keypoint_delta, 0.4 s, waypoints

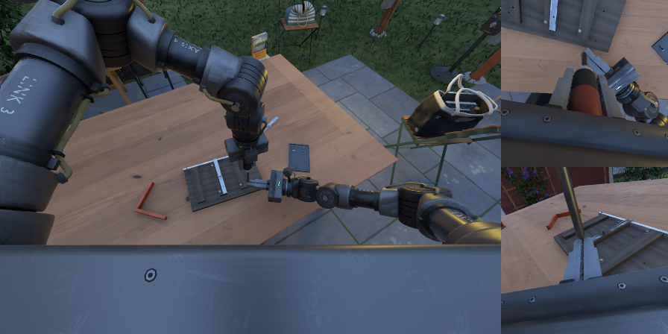R 0 659 309, -98 10 17, 17 0 99, 2. L -11 522 312, 0 100 0, 94 0 34, 32. Base. Head 0 60. Camera 750, 0 87 50, 100 0 0

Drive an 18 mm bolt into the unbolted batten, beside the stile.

R499498500501498505500498496 L499506500480500493520500507 B500500500 E501500
